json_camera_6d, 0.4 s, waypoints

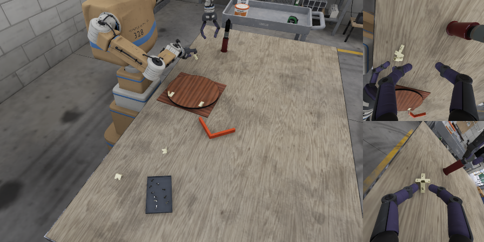R 70 -436 1514, 51 -17 84, 79 -30 -54, 21, tips 0 -19 146, 0 19 146. L 184 -548 1496, 10 79 60, 99 -12 0, 50, tips 0 34 146, 0 -33 147. Base. Camera 824, 1 -70 -71
{"right": {"position": [0.070, -0.436, 1.514], "rotation": [-0.343, -0.939, 0.019, 0.788, -0.299, -0.539], "gripper": 0.021, "thumb": [0.000, -0.019, 0.146], "index": [0.000, 0.019, 0.146]}, "left": {"position": [0.184, -0.548, 1.496], "rotation": [-0.075, -0.598, 0.798, 0.992, -0.123, 0.001], "gripper": 0.050, "thumb": [0.000, 0.034, 0.146], "index": [0.000, -0.033, 0.147]}, "base": [0.000, 0.000, 0.000]}

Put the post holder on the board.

{"right": {"position": [0.087, -0.437, 1.542], "rotation": [-0.344, -0.939, 0.020, 0.788, -0.300, -0.539], "gripper": 0.021, "thumb": [0.000, -0.019, 0.146], "index": [0.000, 0.018, 0.146]}, "left": {"position": [0.184, -0.548, 1.496], "rotation": [-0.075, -0.598, 0.798, 0.992, -0.123, 0.001], "gripper": 0.050, "thumb": [0.000, 0.034, 0.146], "index": [0.000, -0.033, 0.147]}, "base": [0.000, 0.000, 0.000]}
